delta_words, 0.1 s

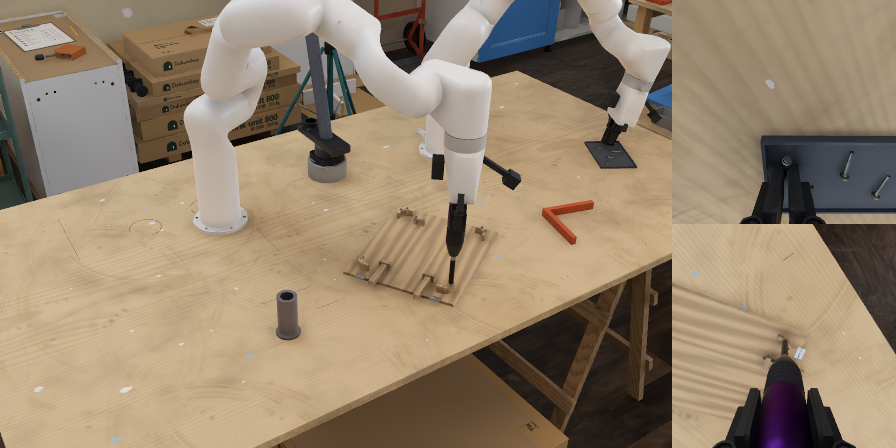R 230 788 1266, 0 100 1, -12 1 -99, 35. L 750 952 1934, -26 97 -1, 3 0 -100, 7. Camera 983, 0 54 84, 100 0 0

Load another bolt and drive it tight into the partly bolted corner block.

R down 5 tipaway 0 close 34 L down 1 tipaway 0 open 2
